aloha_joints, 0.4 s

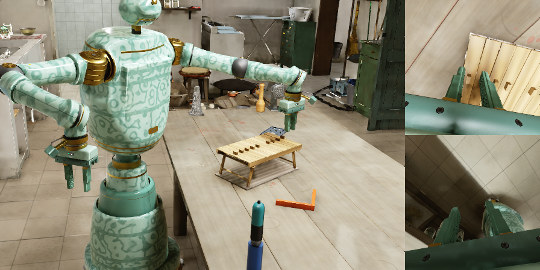R joints 77 99 -80 103 -117 93 51, 338 -562 938, 0 0 -100, -96 -26 0, 44. L joints 83 32 -69 57 110 -115 -136, 621 307 933, 0 0 -100, -27 -96 0, 26. Torso joints 314. Base. Camera 1243 -1329 1507, -51 79 -34, 84 55 2
[1.451, 0.566, -1.203, 0.991, 1.922, -1.999, -2.380, 0.23, 1.338, 1.726, -1.401, 1.797, -2.049, 1.631, 0.892, 0.40, 0.314, 0.000, 0.000, 0.000]

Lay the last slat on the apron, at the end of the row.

[1.363, 0.692, -1.237, 1.190, 1.895, -1.906, -2.358, 0.20, 1.338, 1.727, -1.399, 1.798, -2.050, 1.633, 0.891, 0.40, 0.313, 0.000, 0.000, 0.000]
